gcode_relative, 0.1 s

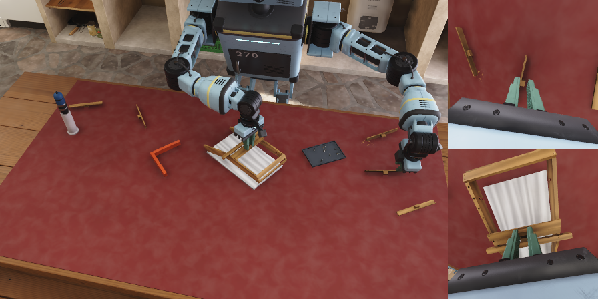R 508 30 104, 0 -1 -100, 83 -56 0, 17. L 473 590 69, -33 -7 -94, 93 17 -34, 16. Base. Camera 1556 206 1241, -65 -17 -74, -22 97 -3

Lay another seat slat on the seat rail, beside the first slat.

T1 G91 G1 X1.1 Y-0.4 Z-1.9 A0.0 B0.0 C0.0 S9.6
